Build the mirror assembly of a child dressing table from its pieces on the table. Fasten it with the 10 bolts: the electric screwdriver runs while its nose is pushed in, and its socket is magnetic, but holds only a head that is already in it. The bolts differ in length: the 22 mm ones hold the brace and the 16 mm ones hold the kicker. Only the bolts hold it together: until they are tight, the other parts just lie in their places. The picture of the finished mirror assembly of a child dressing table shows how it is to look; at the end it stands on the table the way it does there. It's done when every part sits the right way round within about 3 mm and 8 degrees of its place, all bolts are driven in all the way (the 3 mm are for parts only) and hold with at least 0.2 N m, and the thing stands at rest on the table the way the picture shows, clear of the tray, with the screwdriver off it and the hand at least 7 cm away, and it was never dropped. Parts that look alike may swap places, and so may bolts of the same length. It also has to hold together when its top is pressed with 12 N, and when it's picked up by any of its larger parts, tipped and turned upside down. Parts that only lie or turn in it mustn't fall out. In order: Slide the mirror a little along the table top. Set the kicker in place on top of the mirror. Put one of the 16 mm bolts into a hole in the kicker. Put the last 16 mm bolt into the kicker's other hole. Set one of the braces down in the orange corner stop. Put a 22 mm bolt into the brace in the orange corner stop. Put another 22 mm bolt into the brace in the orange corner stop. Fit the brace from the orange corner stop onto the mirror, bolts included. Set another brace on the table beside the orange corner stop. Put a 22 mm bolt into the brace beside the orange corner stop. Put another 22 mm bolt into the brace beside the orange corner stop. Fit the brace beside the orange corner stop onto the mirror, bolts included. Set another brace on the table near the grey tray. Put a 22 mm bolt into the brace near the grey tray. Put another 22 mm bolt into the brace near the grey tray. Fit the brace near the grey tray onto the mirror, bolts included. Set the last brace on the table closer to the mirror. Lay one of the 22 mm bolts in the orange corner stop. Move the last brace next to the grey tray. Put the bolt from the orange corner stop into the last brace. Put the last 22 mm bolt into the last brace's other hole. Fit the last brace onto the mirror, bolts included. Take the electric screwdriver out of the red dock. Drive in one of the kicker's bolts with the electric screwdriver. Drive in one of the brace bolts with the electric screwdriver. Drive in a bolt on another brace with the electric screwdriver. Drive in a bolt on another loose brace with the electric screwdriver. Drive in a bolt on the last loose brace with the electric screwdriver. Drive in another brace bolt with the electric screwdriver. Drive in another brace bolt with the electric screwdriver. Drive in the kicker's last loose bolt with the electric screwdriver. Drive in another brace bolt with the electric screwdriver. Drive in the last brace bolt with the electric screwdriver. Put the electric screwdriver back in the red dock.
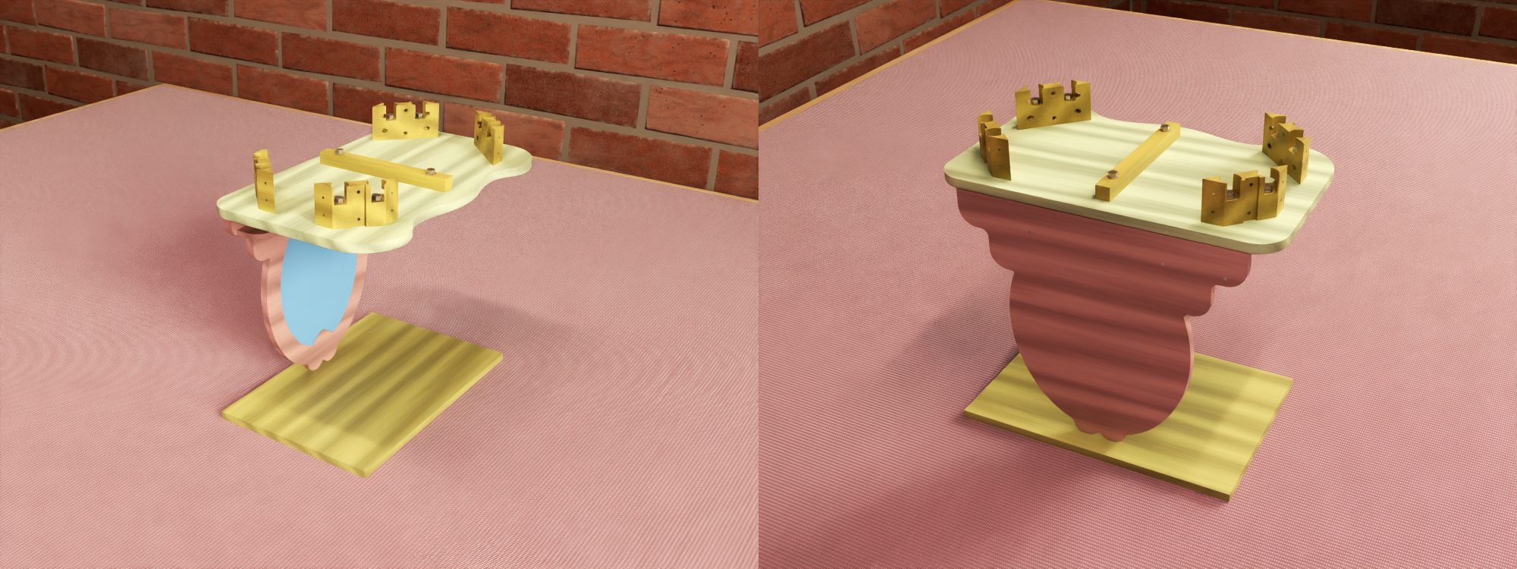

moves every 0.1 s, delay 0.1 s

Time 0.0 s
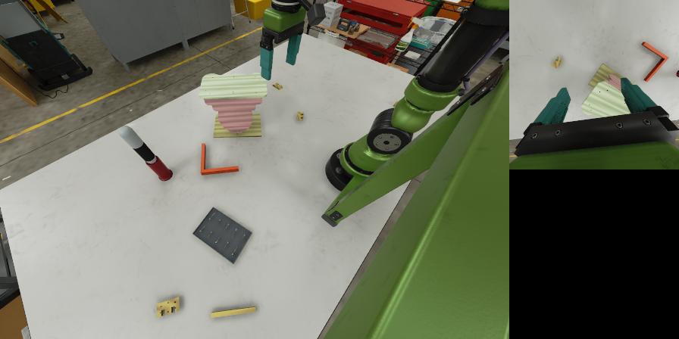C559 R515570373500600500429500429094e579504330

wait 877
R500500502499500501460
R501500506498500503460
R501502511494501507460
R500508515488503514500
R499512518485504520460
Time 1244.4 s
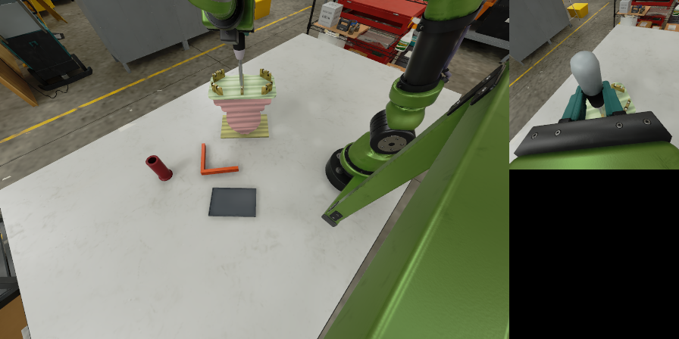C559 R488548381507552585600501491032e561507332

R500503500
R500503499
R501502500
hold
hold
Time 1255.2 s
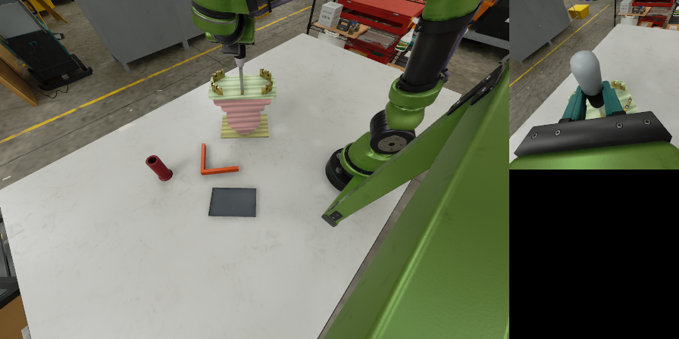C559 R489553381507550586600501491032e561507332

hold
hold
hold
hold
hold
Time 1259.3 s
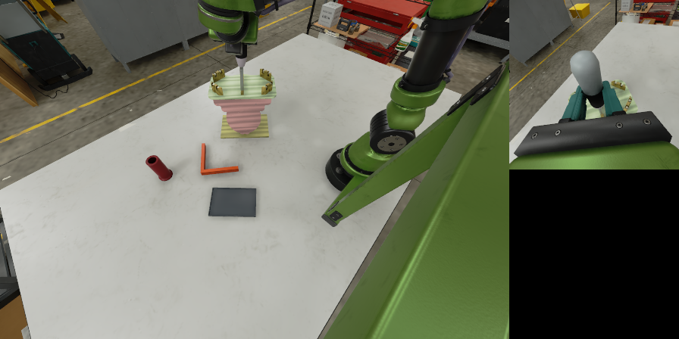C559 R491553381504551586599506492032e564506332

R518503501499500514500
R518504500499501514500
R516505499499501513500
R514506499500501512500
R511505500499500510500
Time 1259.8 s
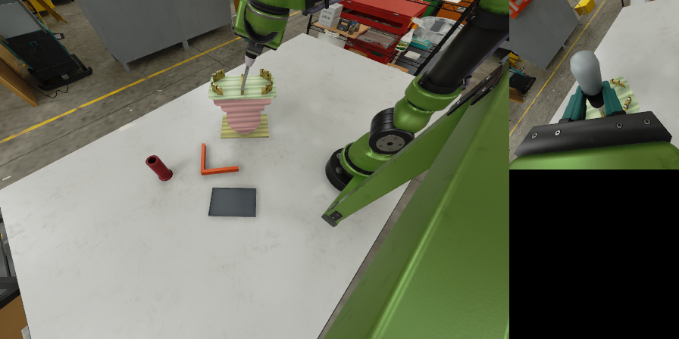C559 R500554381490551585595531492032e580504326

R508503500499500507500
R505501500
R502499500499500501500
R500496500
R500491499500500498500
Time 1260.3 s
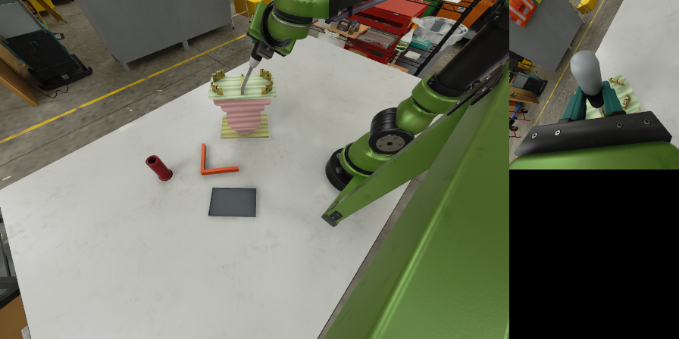C559 R504555381485551585590542491032e587504323

R500491499
hold
hold
hold
hold
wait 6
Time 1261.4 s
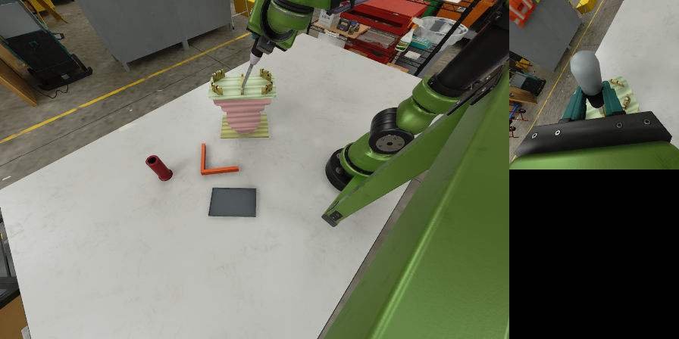C559 R504553381486551585591541491032e587504323

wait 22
R500497500500501498500
R501494501500503495500
R505489501499507491500
R510484501499512487500
R514483501498514483500
R516484501498514482500
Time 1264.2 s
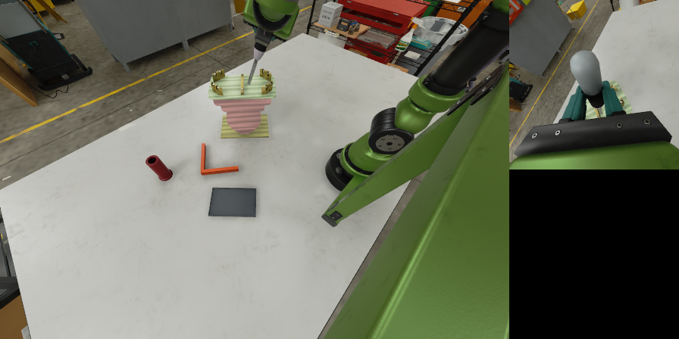C559 R506548382501553585594528481032e581504325

R516488500498513484500
R514495500499511487500
R509502499499508491500
R505506499500505494500
R502505500
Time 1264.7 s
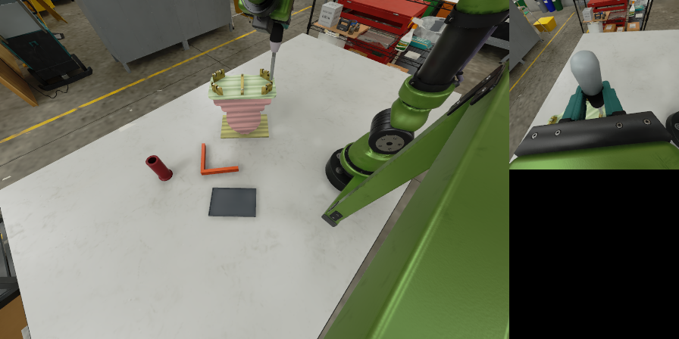C559 R514544381533552579592502460032e571505330

hold
hold
hold
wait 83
R497501502
R494503506
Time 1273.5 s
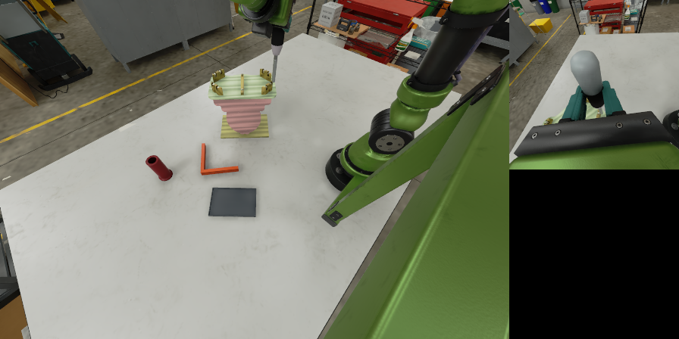C559 R514546381536551578591500458032e570505331

R495504506
R497503503
R499502500
hold
hold
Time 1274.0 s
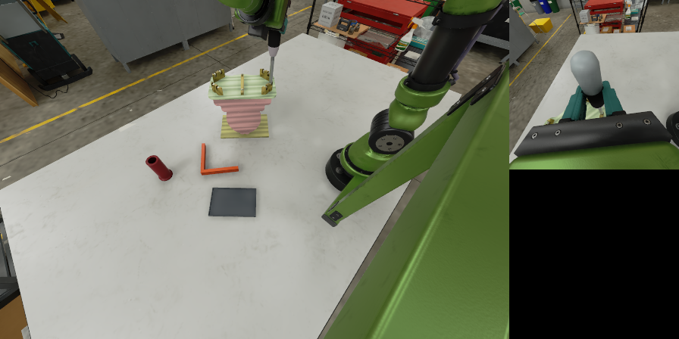C559 R512548383536551578591500458032e568505332

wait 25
R500500500
R500502500
hold
R500501500
hold
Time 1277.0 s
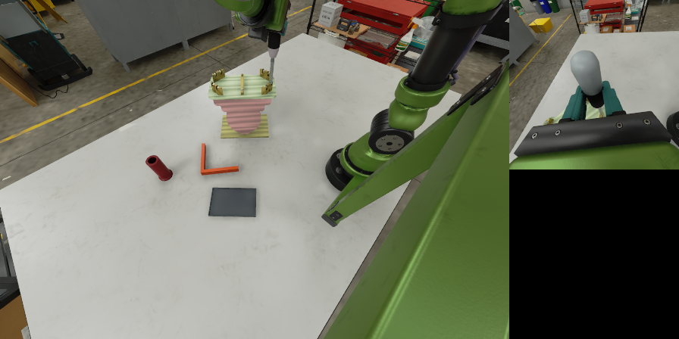C559 R512548383536551579591500458032e568505332

hold
hold
hold
hold
hold
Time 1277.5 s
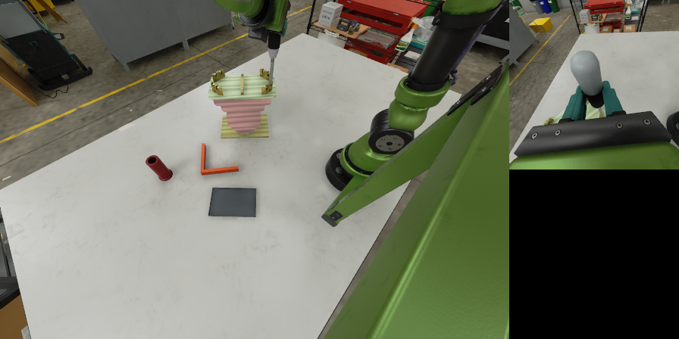C559 R512549383536551578591500458032e568505332

hold
hold
hold
hold
hold
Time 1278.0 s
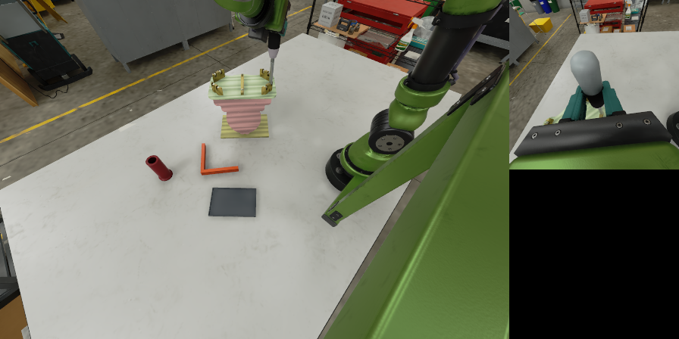C559 R512549383536551578591500458032e568505332

hold
hold
hold
hold
hold
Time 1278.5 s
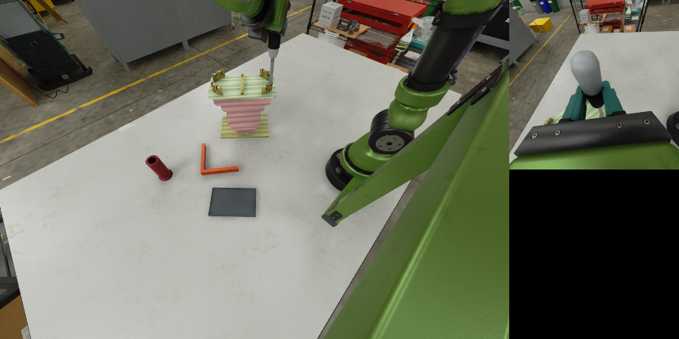C559 R512549383536551578591500458032e568505332

hold
hold
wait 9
R500501499
R500502499
R500502499
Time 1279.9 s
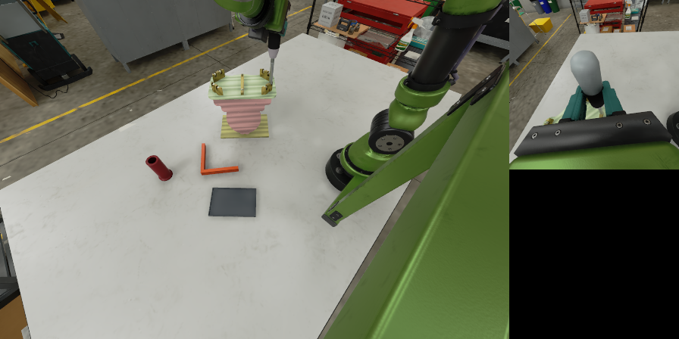C559 R512549383536551578591501458032e568505332

R500504499
R501505499
R500505499
hold
R500504499
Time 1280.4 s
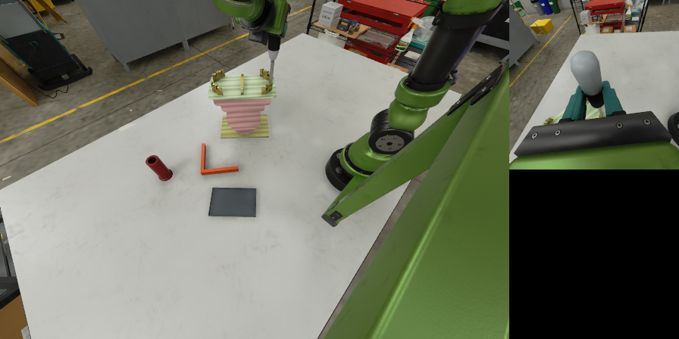C559 R512550383536550579591501459032e568505332

hold
hold
hold
hold
hold
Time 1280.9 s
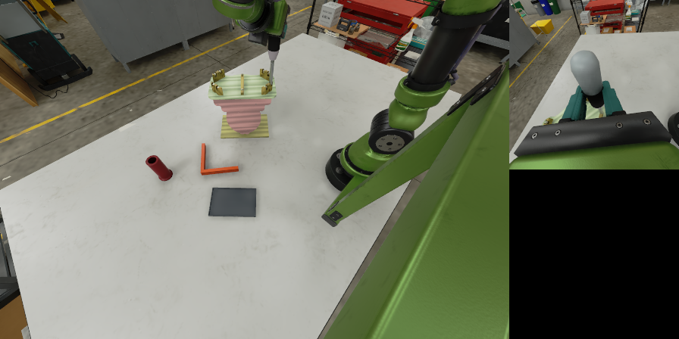C559 R512550383536550579591501459032e568505332

hold
hold
hold
hold
hold
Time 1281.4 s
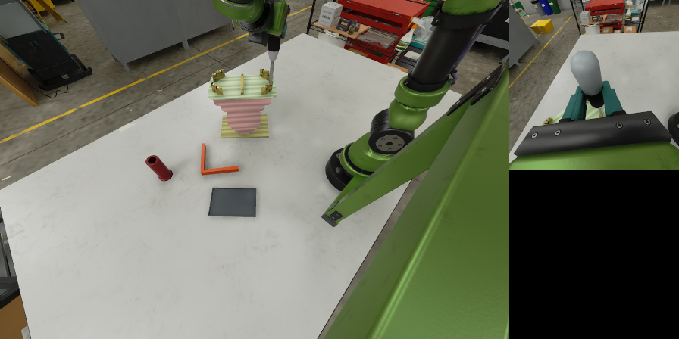C559 R512550383536550579591501459032e568505332

hold
hold
hold
hold
hold
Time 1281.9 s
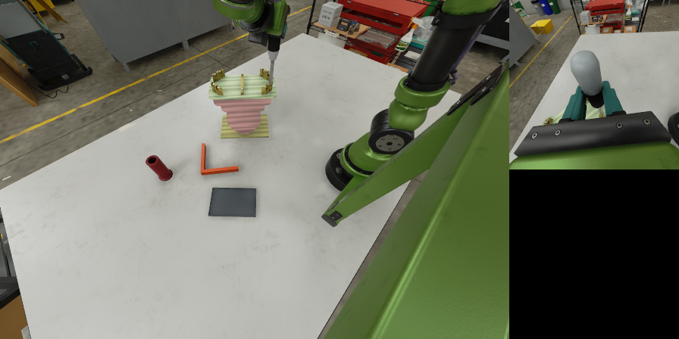C559 R512550383536550579591501459032e568505332

hold
hold
hold
hold
hold
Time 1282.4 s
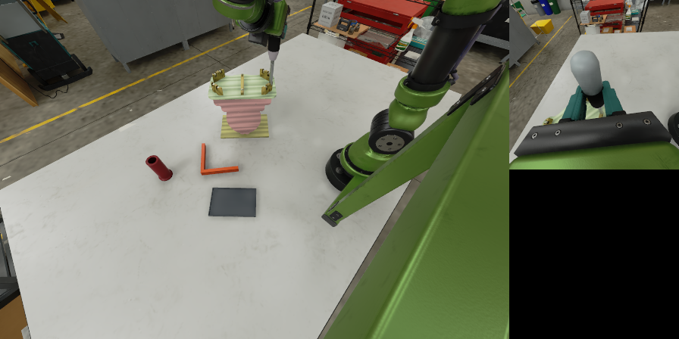C559 R512550383536550579591501459032e568505332

hold
hold
hold
hold
hold
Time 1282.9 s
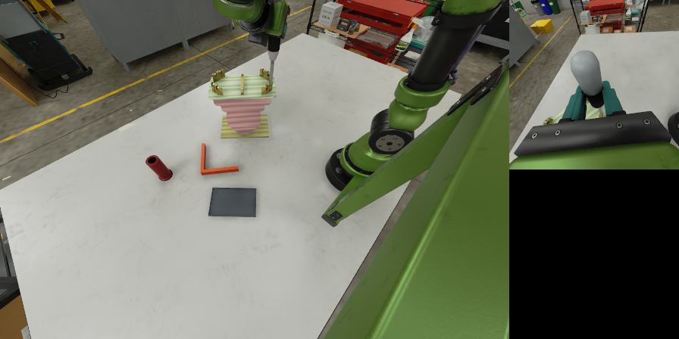C559 R512550383536550579591501459032e568505332

hold
hold
hold
hold
hold
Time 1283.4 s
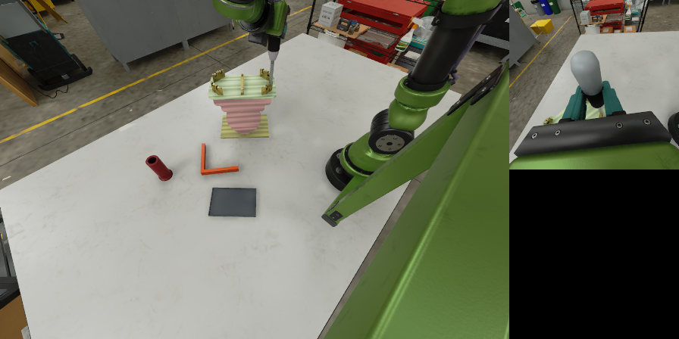C559 R512550383536550579591501459032e568505332

hold
R500504500
R500506500
hold
R499505499
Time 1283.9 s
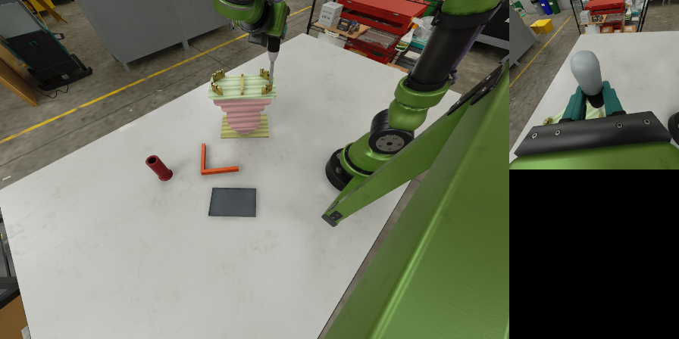C559 R512550383536550579591501459032e567506332

hold
R499505500
R499505500
R499505500
R498505500
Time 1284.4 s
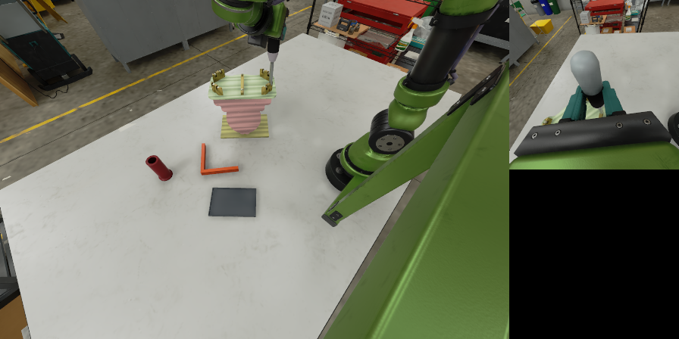C559 R512551383536549579591500458032e567506332

hold
hold
hold
R499505499
hold
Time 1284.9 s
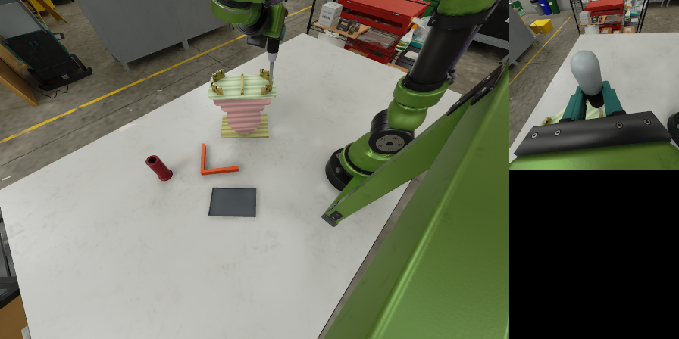C559 R511551383537549579591499458032e566506332

hold
hold
hold
hold
R499505500
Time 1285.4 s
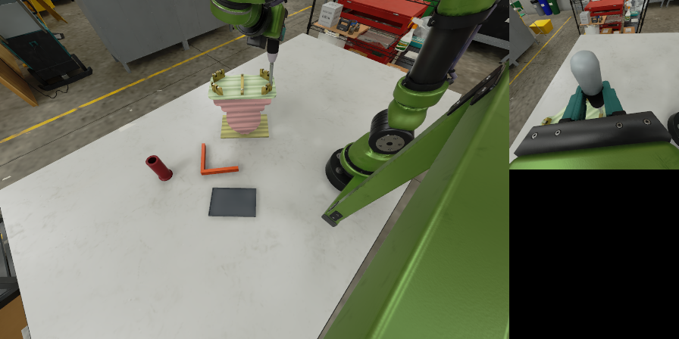C559 R511551383537549579591499458032e566506332

hold
hold
hold
R499505500
hold
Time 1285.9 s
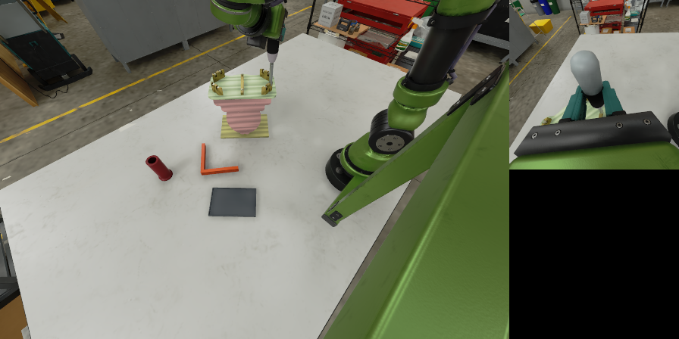C559 R511551383537549579591499458032e566506332

hold
R500505500
hold
R499506500
hold
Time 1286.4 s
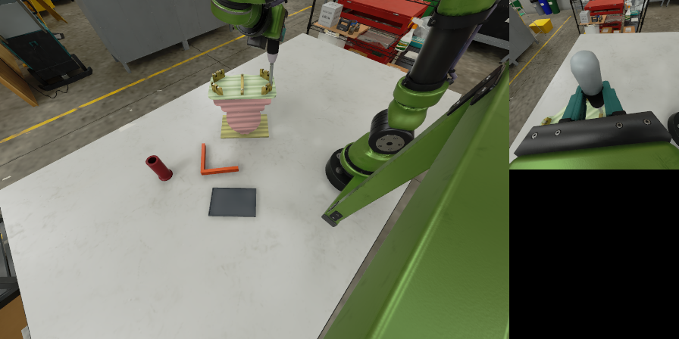C559 R512551383536549579591499458032e566506332

hold
R500505499499501502500
hold
hold
hold
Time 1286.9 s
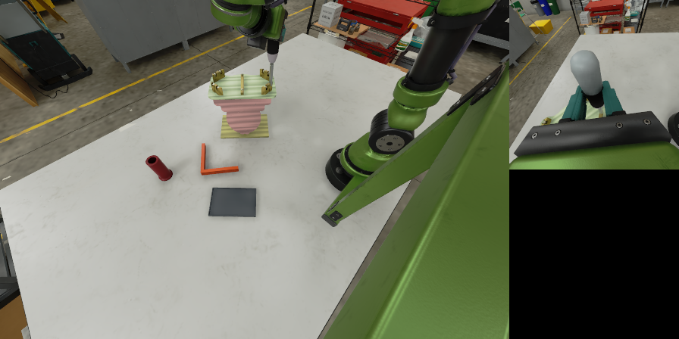C559 R512551383537549579591499458032e566506332

hold
hold
hold
hold
hold
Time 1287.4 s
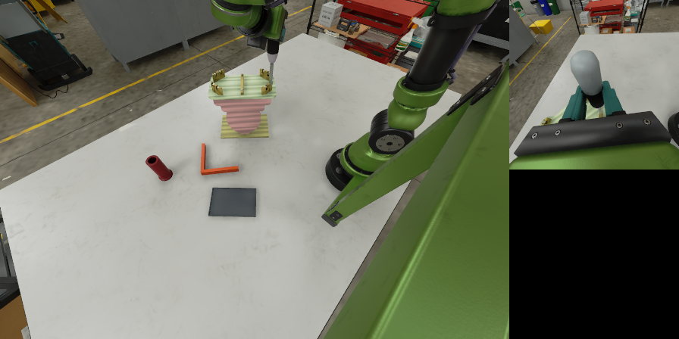C559 R512551383537549579591499458032e566506332

hold
hold
hold
hold
hold
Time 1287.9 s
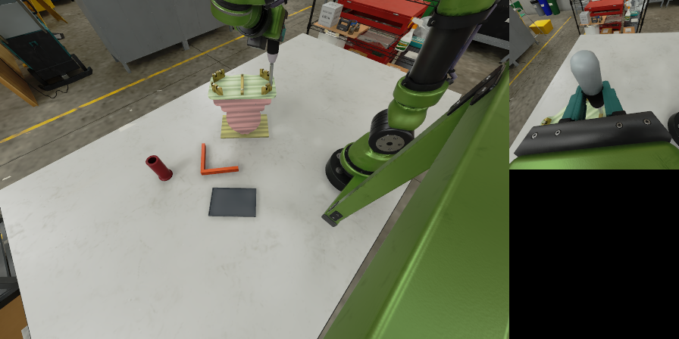C559 R512551383537549579591499458032e566506332

hold
hold
hold
hold
hold
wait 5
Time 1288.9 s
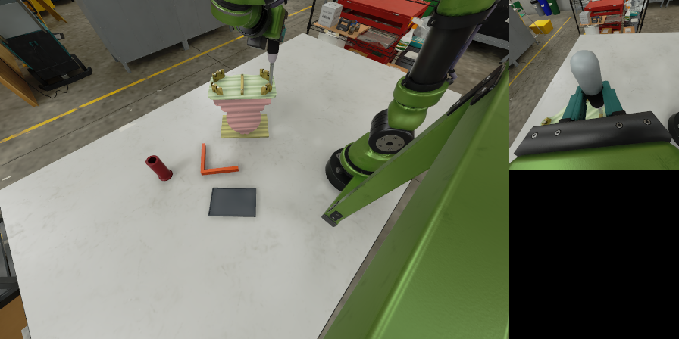C559 R512551383537549579591499458032e566506332

hold
hold
hold
hold
hold
R499505500
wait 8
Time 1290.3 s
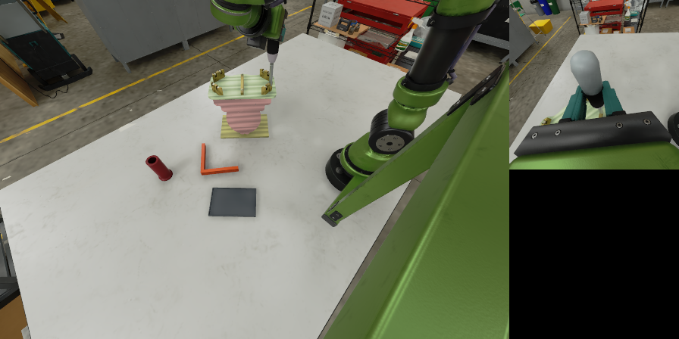C559 R511551383537549579591499458032e566506332

hold
hold
hold
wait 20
R497503504496500499500
R493500509492500494500
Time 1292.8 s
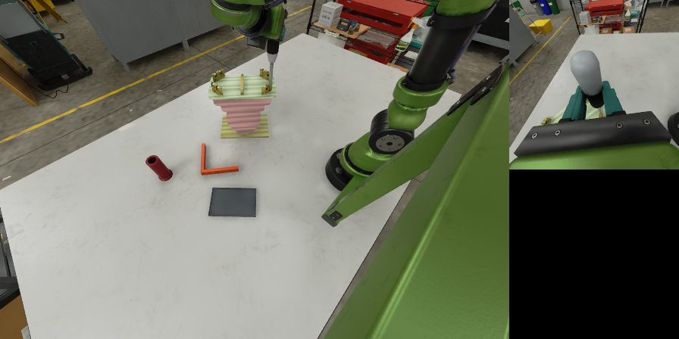C559 R511551383537549579591499458032e566506332

R490500512490501492500e483506514
R489502512491501491500
R490504510492500492500
R491504508493499493500
R494503505495499495500
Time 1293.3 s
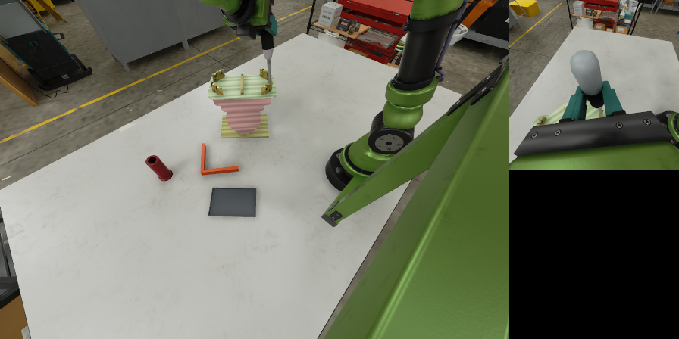C559 R507551388545554571589481459032e557509338

R497502502
R500501500499500500500
R501500499500500501500
R502499498501500502500
R503498497502500503500
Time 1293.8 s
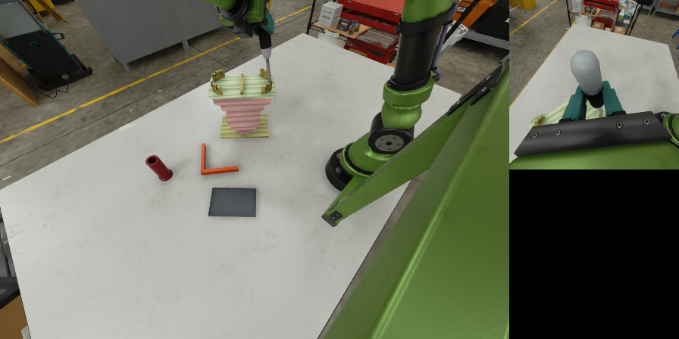C559 R505551389546555569588477460032e555510339

R504498497503500503500
R504497497503500502500
R504497497502500502500
R504497498502500502500
R503498497502500502500
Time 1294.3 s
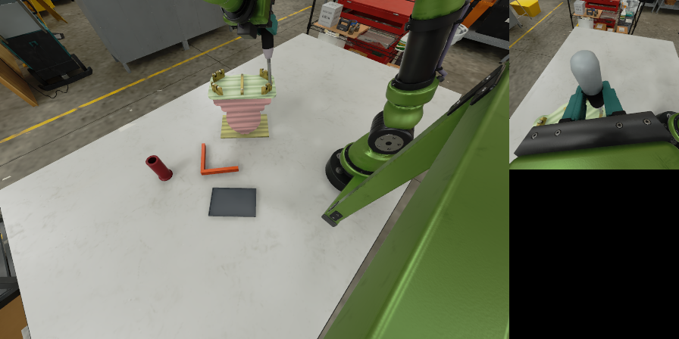C559 R507551388543554572590483459032e559508337

R504498497502500501500
R504499497502500502500
R504499497502500502500
R503498496503500502500
R503497496503500502500
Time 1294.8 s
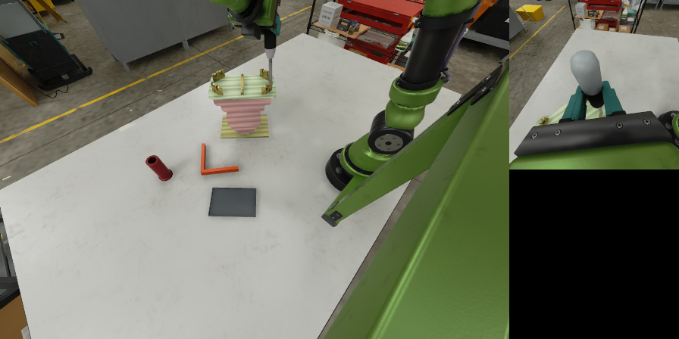C559 R509550386541554574590489459032e562507336

R502498497502500501500
hold
R501499500
hold
hold
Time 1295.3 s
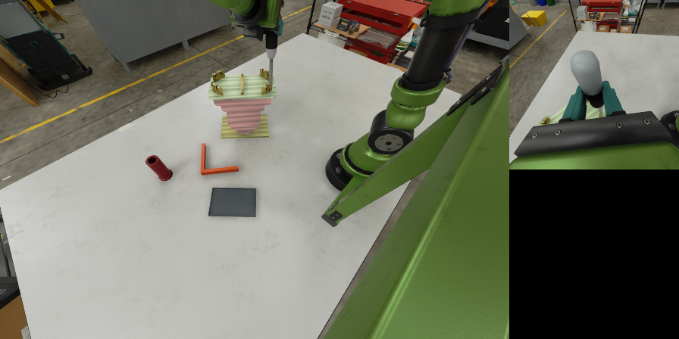C559 R510550385539553576591492458032e564507334

hold
hold
hold
hold
hold
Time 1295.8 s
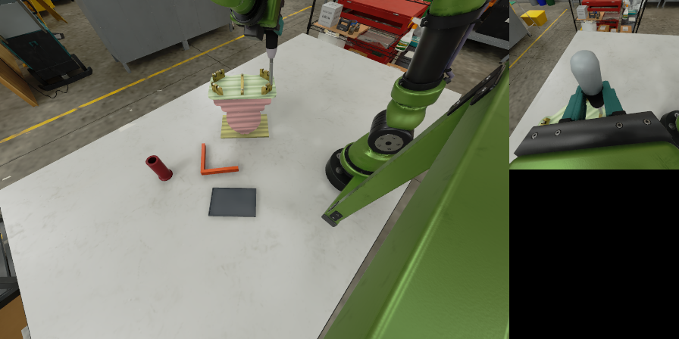C559 R510549385539553575591493458032e564506334

hold
hold
hold
hold
hold
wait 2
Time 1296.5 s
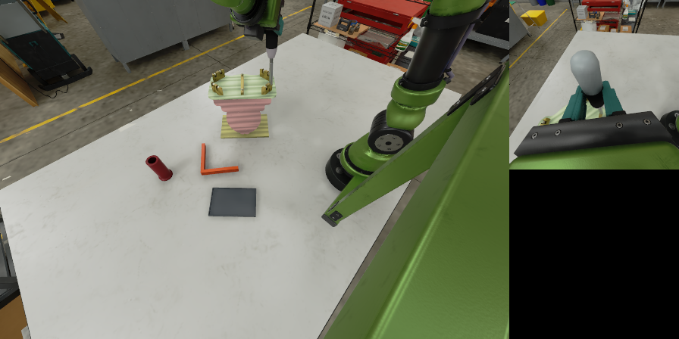C559 R510549385539553575591493458032e564507334

hold
hold
hold
hold
hold
hold
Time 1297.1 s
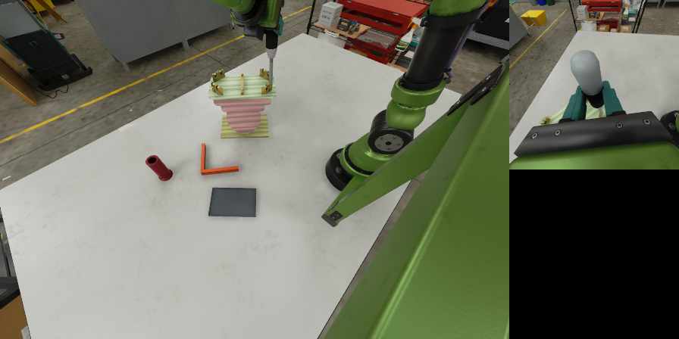C559 R510549385539553575591493458032e564507334

hold
hold
hold
hold
hold
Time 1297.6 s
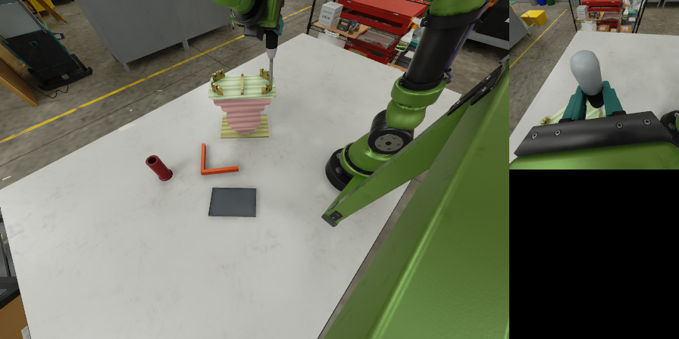C559 R510549385539553575591493458032e564507334

hold
hold
hold
hold
hold
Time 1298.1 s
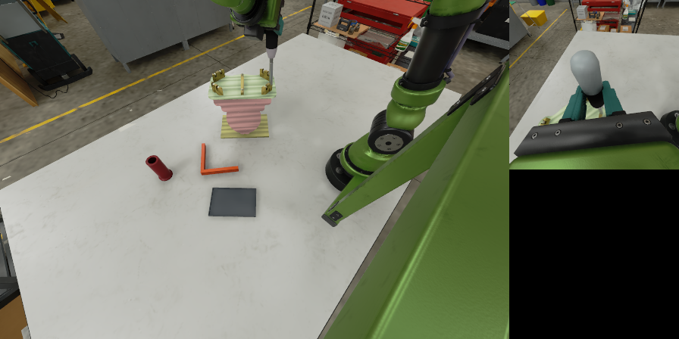C559 R510549385539553575591493458032e564507334

hold
R500499500
R500495500
R499490501
R491487503501499500500
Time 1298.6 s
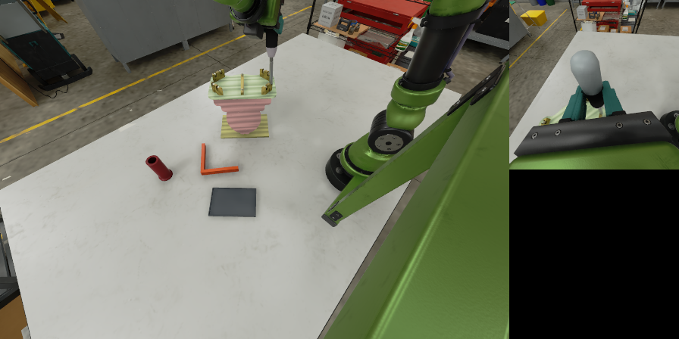C559 R510548385539553575591492458032e564507334

R481486506501498501500
R469487508501496501500
R458488510502495502500
R451491512502494502500
R448494512502493502500
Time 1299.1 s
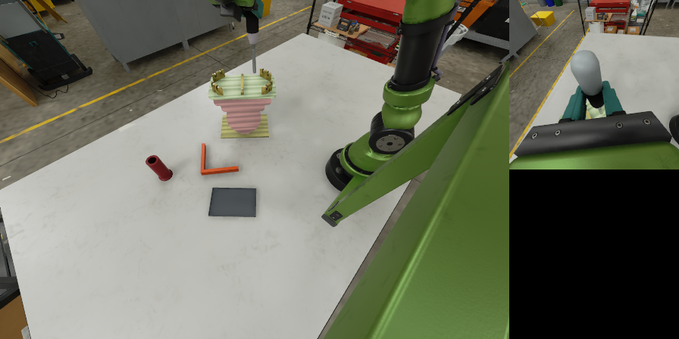C559 R495542389534552578593495463032e555510337

R450498511503494502500
R455502509503494502500
R463505508502495502500
R470506507501496502500
R481508504501497501500
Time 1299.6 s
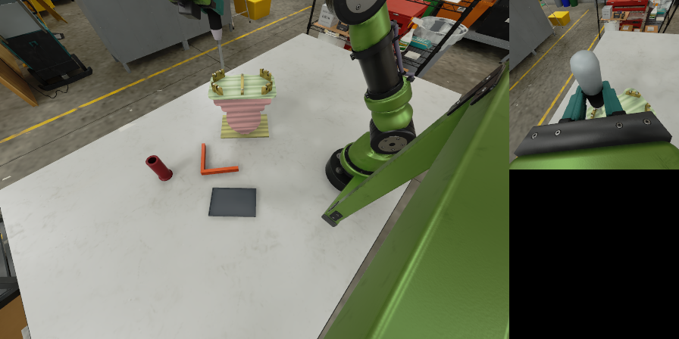C559 R471542394524551582596499472032e535522340

R491509502e495506506
R497506500
hold
R500500500
hold
R500499500
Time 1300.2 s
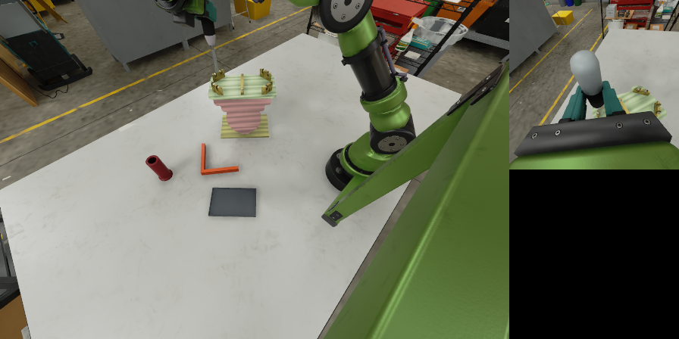C559 R468546395523551583597500474032e532525342

hold
hold
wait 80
R497500502
R491502506
R491503506
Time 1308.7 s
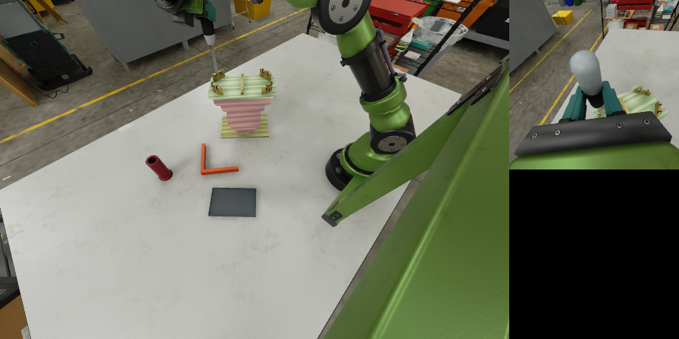C559 R467546396523551583597500474032e531526342

hold
R499501501
R500502500
R500502500
hold
